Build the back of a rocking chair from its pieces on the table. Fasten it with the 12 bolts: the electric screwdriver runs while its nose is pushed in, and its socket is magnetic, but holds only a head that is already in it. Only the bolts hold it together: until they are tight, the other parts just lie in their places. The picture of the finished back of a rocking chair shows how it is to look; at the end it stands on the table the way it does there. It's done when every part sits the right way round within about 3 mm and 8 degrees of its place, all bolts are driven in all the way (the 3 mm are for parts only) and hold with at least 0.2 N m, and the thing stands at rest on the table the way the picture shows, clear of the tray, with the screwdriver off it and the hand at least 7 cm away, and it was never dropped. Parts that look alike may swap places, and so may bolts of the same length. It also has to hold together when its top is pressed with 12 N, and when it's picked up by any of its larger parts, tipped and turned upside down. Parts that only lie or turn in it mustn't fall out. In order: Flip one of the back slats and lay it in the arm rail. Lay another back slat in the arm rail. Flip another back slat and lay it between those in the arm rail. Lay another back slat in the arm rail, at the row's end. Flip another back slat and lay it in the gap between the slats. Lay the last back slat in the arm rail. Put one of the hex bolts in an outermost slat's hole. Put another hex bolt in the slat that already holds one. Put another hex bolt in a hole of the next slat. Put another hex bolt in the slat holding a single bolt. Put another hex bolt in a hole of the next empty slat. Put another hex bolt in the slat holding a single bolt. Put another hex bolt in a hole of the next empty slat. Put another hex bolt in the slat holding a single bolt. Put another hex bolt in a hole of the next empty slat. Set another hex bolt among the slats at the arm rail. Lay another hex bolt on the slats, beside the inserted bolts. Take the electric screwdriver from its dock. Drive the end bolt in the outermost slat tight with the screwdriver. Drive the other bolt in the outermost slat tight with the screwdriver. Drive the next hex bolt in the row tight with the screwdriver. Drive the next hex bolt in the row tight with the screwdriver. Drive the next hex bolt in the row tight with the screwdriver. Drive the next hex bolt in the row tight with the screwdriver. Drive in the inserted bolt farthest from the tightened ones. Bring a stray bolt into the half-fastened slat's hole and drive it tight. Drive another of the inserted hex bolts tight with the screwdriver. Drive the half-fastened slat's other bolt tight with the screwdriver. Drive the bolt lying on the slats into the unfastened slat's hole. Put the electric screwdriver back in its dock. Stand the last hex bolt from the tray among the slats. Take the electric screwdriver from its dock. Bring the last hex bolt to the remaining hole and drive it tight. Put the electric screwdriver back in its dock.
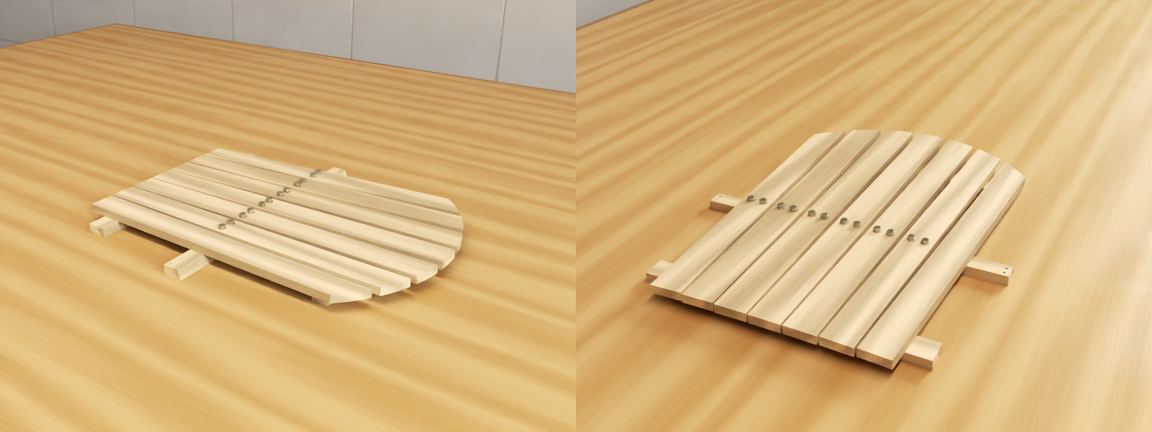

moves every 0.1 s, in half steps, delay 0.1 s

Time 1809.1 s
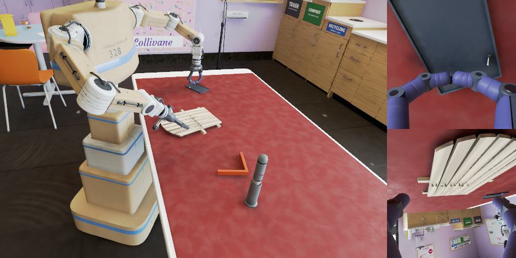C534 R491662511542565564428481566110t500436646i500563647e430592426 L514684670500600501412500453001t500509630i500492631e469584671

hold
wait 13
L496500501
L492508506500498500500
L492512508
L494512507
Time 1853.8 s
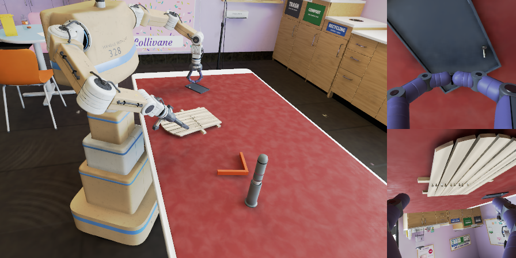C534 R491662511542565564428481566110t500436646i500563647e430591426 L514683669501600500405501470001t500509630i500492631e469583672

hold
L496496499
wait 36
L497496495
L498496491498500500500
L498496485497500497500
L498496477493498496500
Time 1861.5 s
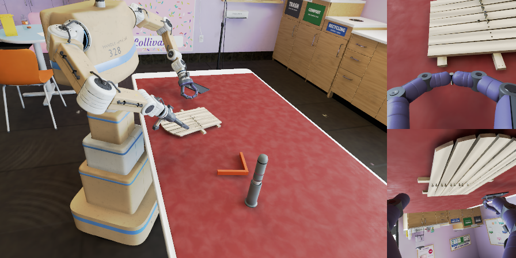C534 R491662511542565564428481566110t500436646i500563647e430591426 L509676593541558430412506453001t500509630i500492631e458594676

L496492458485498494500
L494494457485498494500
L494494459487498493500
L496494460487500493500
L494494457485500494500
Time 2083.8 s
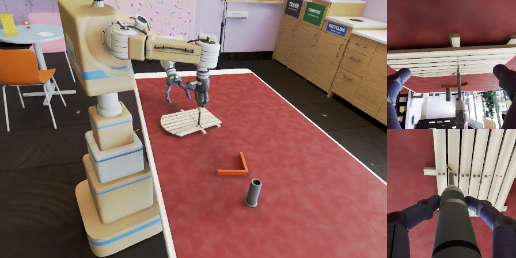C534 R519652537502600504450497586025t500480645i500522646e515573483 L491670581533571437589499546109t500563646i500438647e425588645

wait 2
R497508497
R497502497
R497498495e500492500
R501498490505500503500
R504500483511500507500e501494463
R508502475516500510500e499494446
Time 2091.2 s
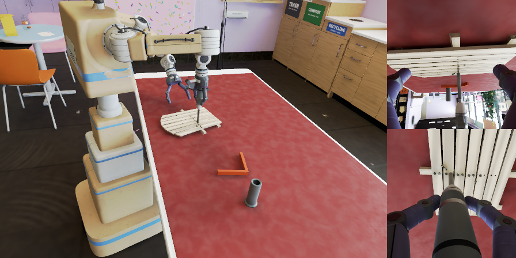C534 R517651539502600504450497586025t500480645i500522646e515563486 L491670581533571437589499546109t500563646i500438647e425588646

R497508497
hold
R497508497
hold
R497510497
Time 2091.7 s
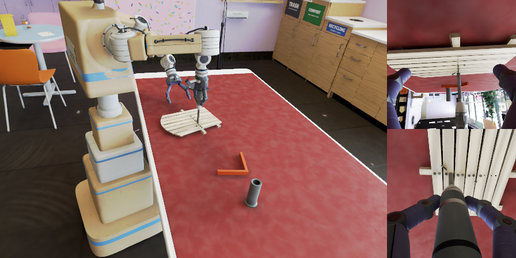C534 R517651539502600504450497586025t500480645i500522646e515563487 L491670581533571437589499546109t500563646i500438647e425588646

hold
hold
hold
hold
hold
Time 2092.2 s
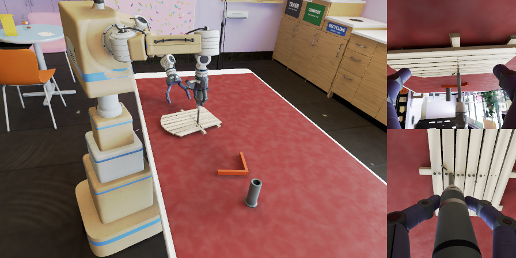C534 R517652539502600504450497586025t500480645i500522646e515564487 L491670581533571437589499546109t500563646i500438647e425588646

hold
R497510497
hold
hold
hold
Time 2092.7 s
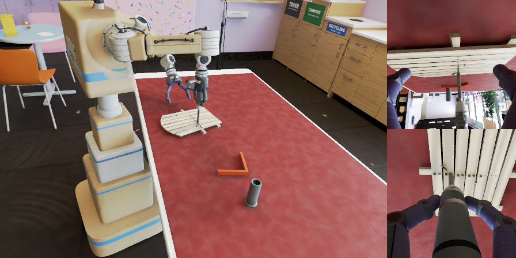C534 R517652539502600504450497586025t500480645i500522646e515564487 L491670581533571437589499546109t500563646i500438647e425588646

hold
hold
R497510497
Rt500526488
hold
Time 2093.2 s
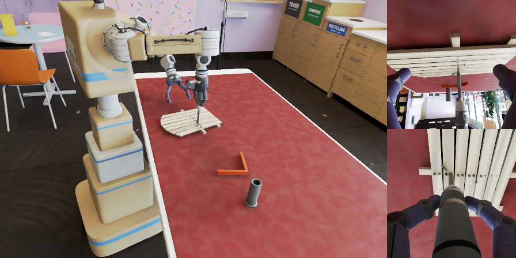C534 R517652539502600504450497586025t500480645i500522646e515564487 L491670581533571437589499546109t500563646i500438647e425588646

hold
hold
hold
hold
R497510497
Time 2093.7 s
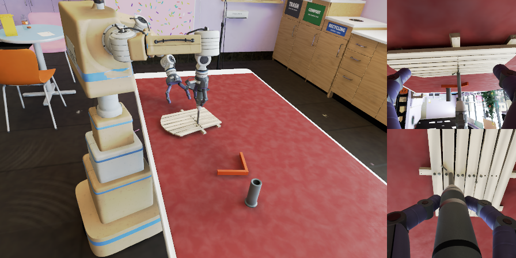C534 R517652539502600504450497586025t500480645i500522646e515564487 L491670581533571437589499546109t500563646i500438647e425588646

hold
hold
hold
hold
R497508497
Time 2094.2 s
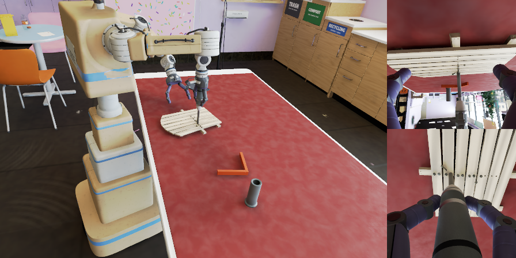C534 R517652539501600504449497586026t500480645i500522646e515564487 L491670581533571437589499546109t500563646i500438647e425588646

hold
Re501574496
hold
hold
Rt500525488
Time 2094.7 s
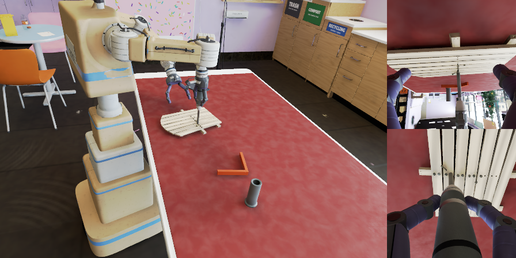C534 R517652539501600504450497586026t500480645i500522646e515572486 L491670581533571437589499546109t500563646i500438647e425588646

hold
hold
hold
hold
hold
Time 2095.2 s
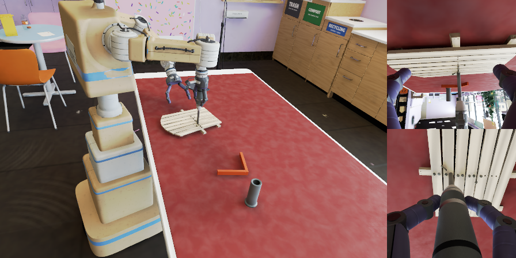C534 R517652539501600504450497586026t500480645i500522646e515573486 L491670581533571437589499546109t500563646i500438647e425588646

hold
hold
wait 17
R497504497
R497498497e501494502
R500496492503500503500
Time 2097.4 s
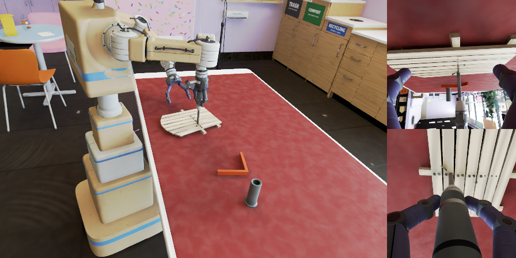C534 R517652539501600504450497586026t500480645i500522646e515573486 L491670581533571437589499546109t500563646i500438647e425588646

R504498484509500506500e502494468
R508500477515500508500e501492449
R511504472518500511500e499494438
R511506472520500511500
R511506472520500511500
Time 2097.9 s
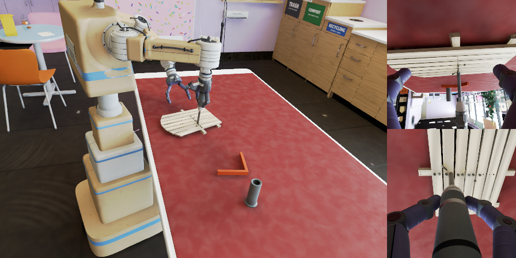C534 R520652536495599516450484585026t500480645i500522646e515570475 L491671581533571437589499546109t500563646i500438647e425588646

R511508472521500514500
R511510474519500513500
R511510474519500513500
R510510476520500511500
R506506483513500507500
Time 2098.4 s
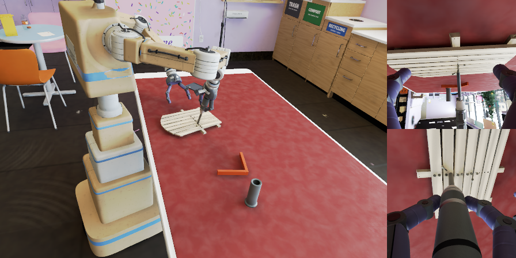C534 R523654529484593534453463580026t500480645i500522646e513574459 L491670581533571437589499546109t500563646i500438647e425588646

R500498494505500503500
R496492499
R496486501
R498480501
R496476499
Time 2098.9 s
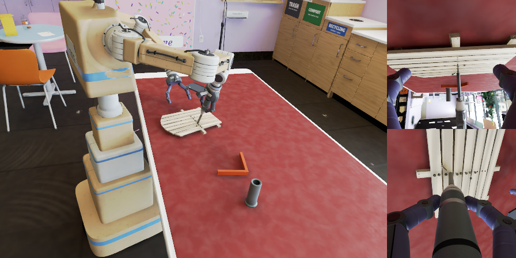C534 R524653528482591538454458578026t500480645i500522646e511575455 L491670581533571437589499546109t500563646i500438647e425588646

R492476506495500497500
R484478521487500493500
R476478537478500488500e520474567
R470480546473500485500
R469482550470500482500e516458609
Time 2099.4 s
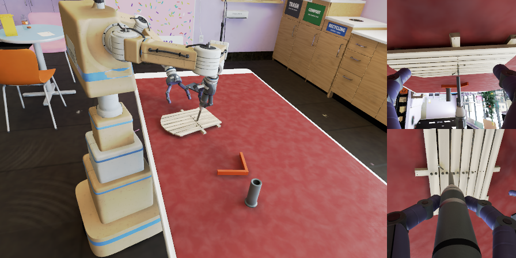C534 R521648533488595527452470582026t500480645i500522646e513571461 L491670581533571437589499546109t500563646i500438647e425588646

R470490546470500482500e507454617 Le502506500
R476492539475500485500
R481498526480500489500e491476582
R487492517489500493500
hold
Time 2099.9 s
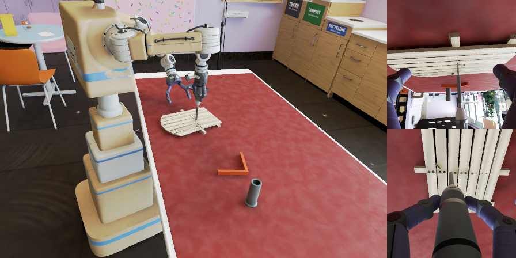C534 R516647542500600506450494586025t500480645i500522646e515561487 L491670581533570437589499546109t500563646i500438647e425589646

hold
hold
hold
hold
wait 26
R498500500
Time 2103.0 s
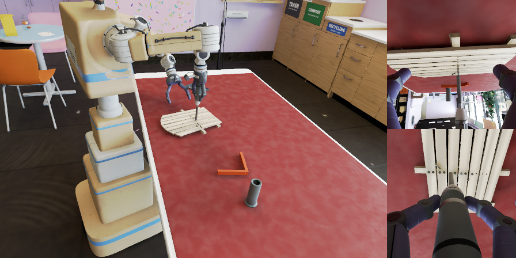C534 R515647543501600505450496586025t500480645i500522646e514561489 L491670581533571437589499546109t500563646i500438647e425589646

R498504500
R498508500
R498510500
R498508500
R496508499
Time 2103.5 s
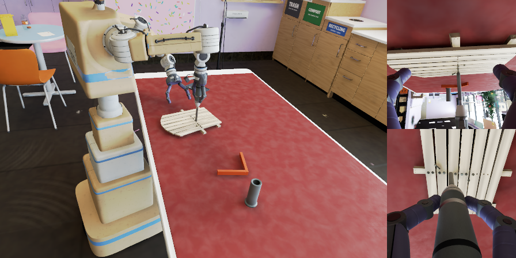C534 R516649543501600505450496586025t500480645i500522646e514562489 L491670581533571437589499546109t500563646i500438647e425589646

R496508499
R496506499t500525489
R497506497
R497506497
R496508499
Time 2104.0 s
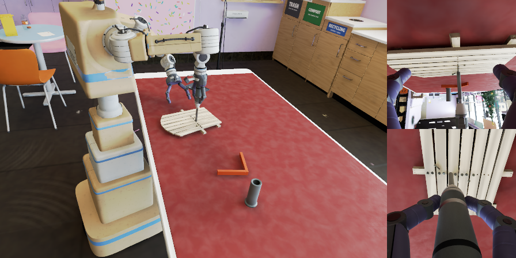C534 R515651543501600505450496586025t500480645i500522646e515563490 L491670581533571437589499546109t500563646i500438647e425589646

hold
R497506497
R497508497
hold
R496508499
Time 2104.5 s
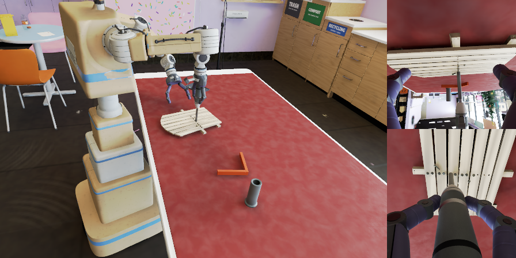C534 R515651543501600505450496586025t500480645i500522646e515563490 L491670581533571437589499546109t500563646i500438647e425589646

R496510499
hold
hold
hold
hold
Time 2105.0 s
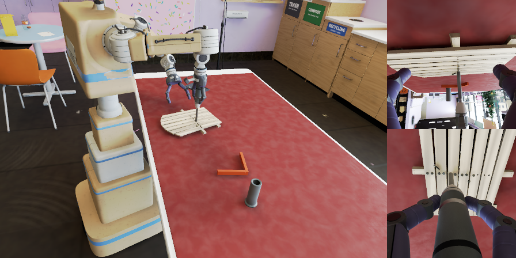C534 R515651543501600505450497586025t500480645i500522646e515563490 L491670581533571437589499546109t500563646i500438647e425589646

hold
R497510497
hold
hold
hold
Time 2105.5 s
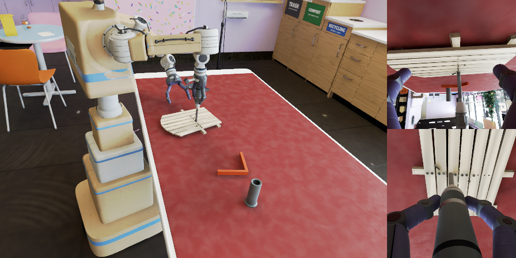C534 R515652543501600505450497586025t500480645i500522646e515564490 L491670581533571437589499546109t500563646i500438647e425589646

hold
hold
R497510497
hold
hold
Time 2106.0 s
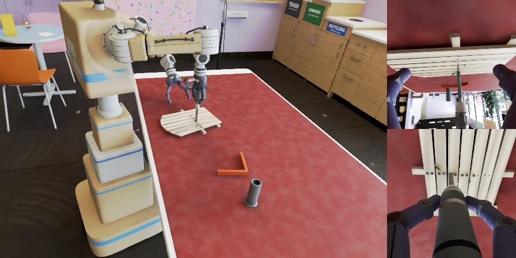C534 R515652543501600505450496586025t500480645i500522646e515564490 L491670581533571437589499546109t500563646i500438647e425589646

hold
R497510497
hold
hold
hold
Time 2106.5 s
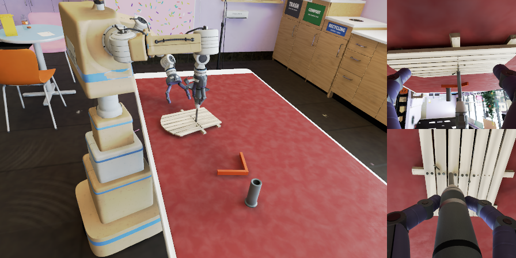C534 R515652543501600505450496586025t500480645i500522646e515564490 L491670581533571437589499546109t500563646i500438647e425589646

R497510497
hold
R497510497
hold
hold
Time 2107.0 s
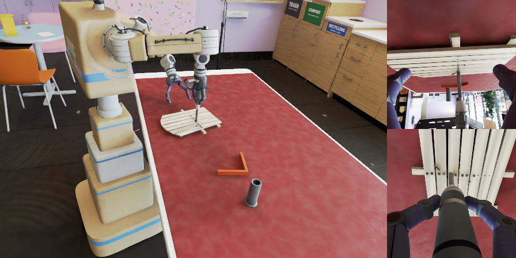C534 R516652543501600505450496586025t500480645i500522646e515564490 L491670581533571437589499546109t500563646i500438647e425589646

hold
hold
hold
Re501576496
hold
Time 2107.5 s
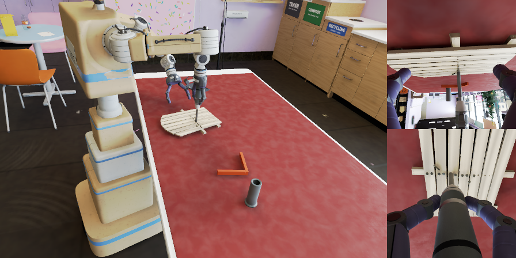C534 R515652543501600505449497586026t500480645i500522646e515564490 L491670581533571437589499546109t500563646i500438647e425589646

hold
hold
hold
hold
hold
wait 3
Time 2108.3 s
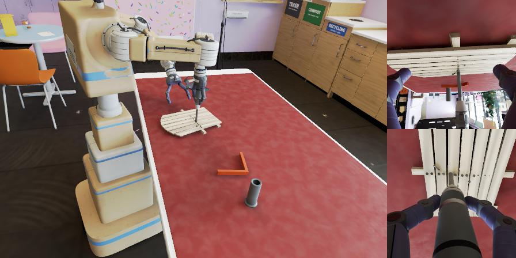C534 R515652543501600505450496586026t500480645i500522646e515573489 L491670581533571437589499546109t500563646i500438647e425588646

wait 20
R497510497
hold
hold
hold
hold
hold
hold
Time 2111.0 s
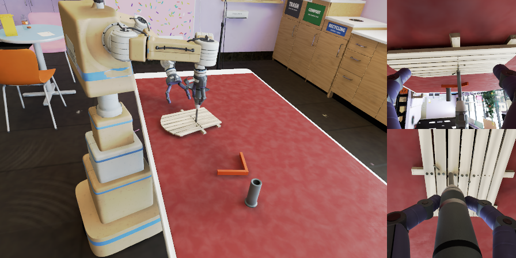C534 R515652543501600505450496586026t500480645i500522646e515573489 L491670581533571437589499546109t500563646i500438647e425588646

hold
hold
hold
hold
hold
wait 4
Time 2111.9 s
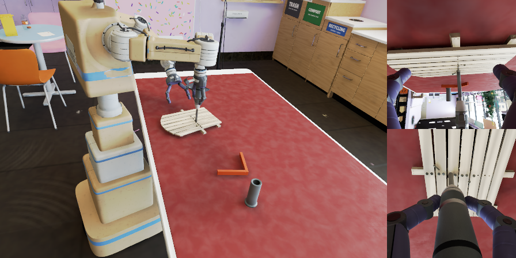C534 R515652543501600505450496586026t500480645i500522646e515573489 L491670581533571437589499546109t500563646i500438647e425588646

hold
hold
hold
hold
hold
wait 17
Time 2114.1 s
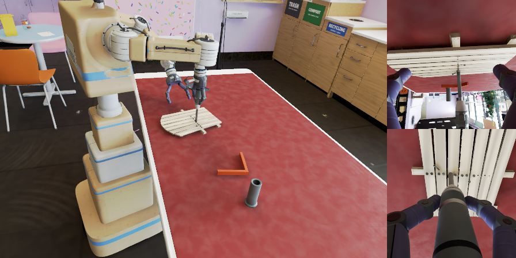C534 R515652543501600505450496586026t500480645i500522646e515573489 L491670581533571437589499546109t500563646i500438647e425588646

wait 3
R497504497
R499498496e500494502
R502498490503500503500
R504500483509500504500e505494462
R508504477515500508500e506494444
R511502472518500511500e502496435 Le502500500
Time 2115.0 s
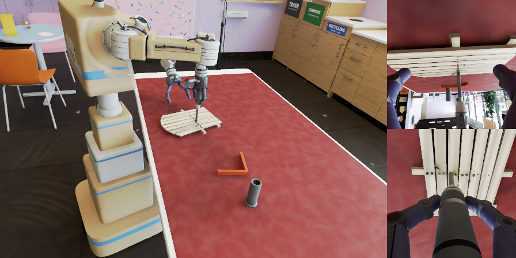C534 R516652542499600507450494586026t500480645i500522646e515571485 L491670581533571437589499546109t500563646i500438647e425588646

R514502470520502511500
R513506472522502512500
R513510472521500514500
R513510474519500513500
R510510476520500511500
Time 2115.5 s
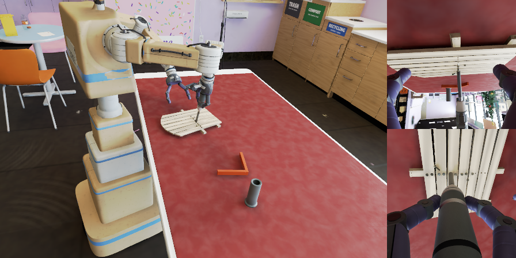C534 R519652537490596524451474583026t500480645i500522646e515573467 L491670581533571437589499546109t500563646i500438647e425588646

R510510476518500511500
R506506483513500507500
R500498494
R494492500
R494486500e501488504
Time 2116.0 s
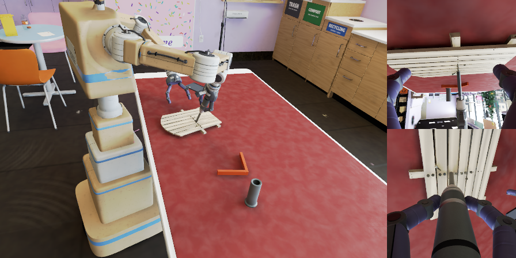C534 R522654531481590538454457578026t500480645i500522646e512576458 L491670580533571437589499546109t500563646i500438647e425588646

R496480499
R496476499
R492478508493500496500
R486476521485500492500
R477476533479500486500
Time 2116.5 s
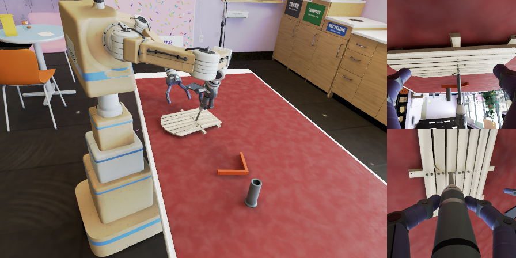C534 R522651531482591537454458579026t500480645i500522646e512573458 L491670580533571437589499546109t500563646i500438647e425588646

R471478542473500483500e517466589
R470482546470500482500e512456608 Le500504500
R472486545470500482500e503452618
R475492533475500485500
R483490527483500487500e491472576
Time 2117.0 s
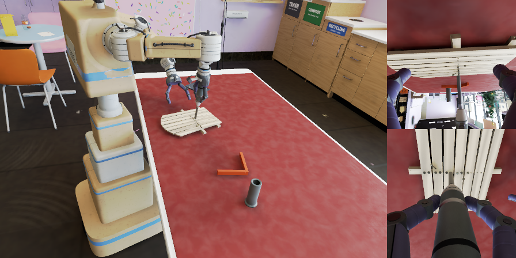C534 R516647542496599513450486586026t500480645i500522646e515564481 L490671581533571437589499546109t500563646i500438647e425589646

R489498512489500493500
hold
R496496499
hold
hold
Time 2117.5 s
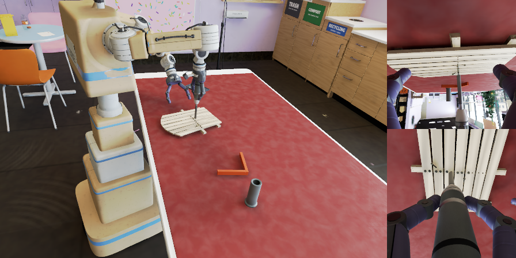C534 R514646545501600505450497586026t500480645i500522646e514560491 L491670581533571437589499546109t500563646i500438647e425588646

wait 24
Rt500526488
hold
hold
R496502499
R496508499
R498510500
R498508500
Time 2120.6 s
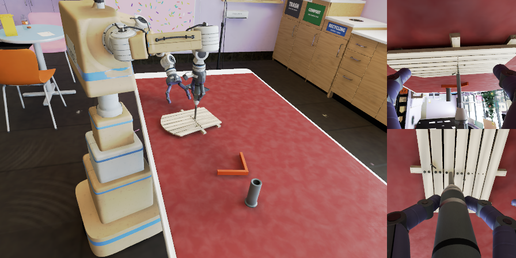C534 R514647545501600505449496586026t500480645i500522646e514561491 L491670581533571437589499546109t500563646i500438647e425588646

R498508500
R496510499
R496512499
hold
hold
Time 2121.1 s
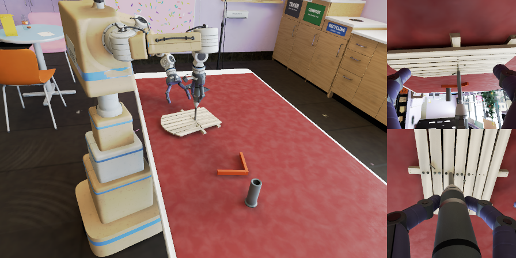C534 R514650545501600505449496586026t500480645i500522646e514563492 L491670581533571437589499546109t500563646i500438647e425588646

R497506497
R497508497
hold
R499506498
R499508498
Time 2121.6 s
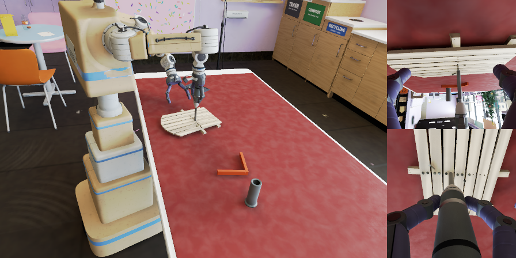C534 R514651545501600505449496586026t500480645i500522646e514563492 L491670581533571437589499546109t500563646i500438647e425588646

hold
R497508497
hold
R497508497
hold
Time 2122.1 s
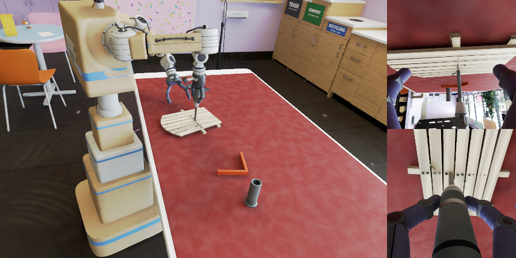C534 R514651545501600505449496586026t500480645i500522646e514564492 L491670581533571437589499546109t500563646i500438647e425588646

R497510497
hold
Rt500525488
hold
hold
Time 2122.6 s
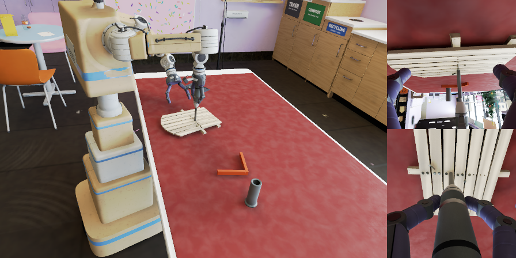C534 R514652545501600505449496586026t500480645i500522646e514564492 L491670581533571437589499546109t500563646i500438647e425588646

hold
hold
hold
R496510499
hold
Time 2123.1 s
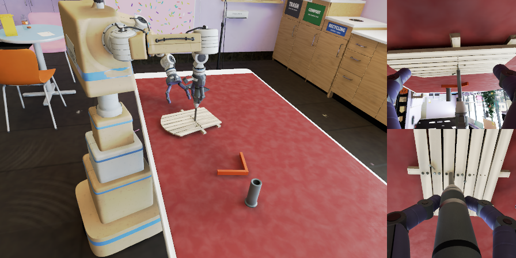C534 R514652545501600505449496586026t500480645i500522646e514564492 L491670581533571437589499546109t500563646i500438647e425588646

hold
hold
hold
R497510497
hold
